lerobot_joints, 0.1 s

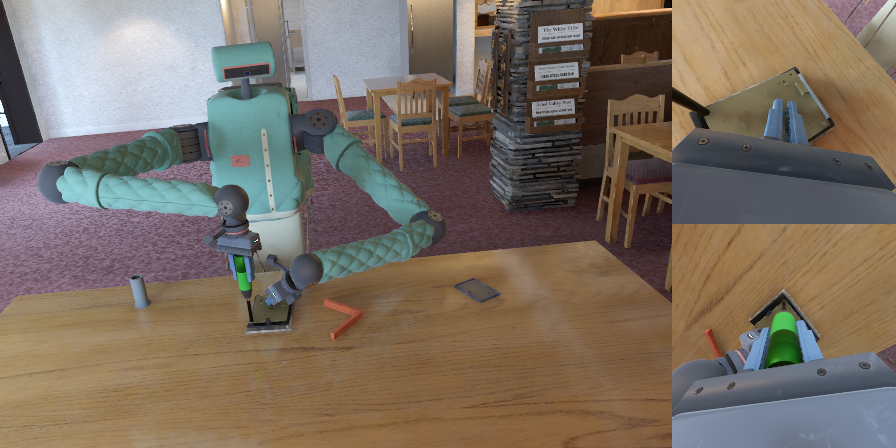R joints 95 29 -97 106 -87 84 -74, 724 2 168, 0 1 -100, -50 -87 -1, 35. L joints 52 39 -62 103 109 -87 103, 644 56 40, -51 -54 -67, -72 69 0, 6. Torso joints 601. Base. Camera 2022 223 828, -92 2 -38, 6 100 -8
{"right_j1.pos": 95.2, "right_j2.pos": 29.2, "right_j3.pos": -97.2, "right_j4.pos": 105.8, "right_j5.pos": -87.5, "right_j6.pos": 83.8, "right_j7.pos": -73.9, "right_grip.pos": 32, "left_j1.pos": 52.0, "left_j2.pos": 38.6, "left_j3.pos": -61.7, "left_j4.pos": 102.9, "left_j5.pos": 108.9, "left_j6.pos": -87.2, "left_j7.pos": 103.1, "left_grip.pos": 6, "t1.pos": 600.7, "forward.pos": 0.0, "left.pos": 0.0, "turn_left.pos": 0.0}

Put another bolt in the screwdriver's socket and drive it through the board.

{"right_j1.pos": 95.4, "right_j2.pos": 29.1, "right_j3.pos": -97.2, "right_j4.pos": 105.8, "right_j5.pos": -87.5, "right_j6.pos": 84.1, "right_j7.pos": -73.8, "right_grip.pos": 0, "left_j1.pos": 52.0, "left_j2.pos": 38.6, "left_j3.pos": -61.8, "left_j4.pos": 102.9, "left_j5.pos": 108.6, "left_j6.pos": -87.2, "left_j7.pos": 103.2, "left_grip.pos": 7, "t1.pos": 600.2, "forward.pos": 0.0, "left.pos": 0.0, "turn_left.pos": 0.0}
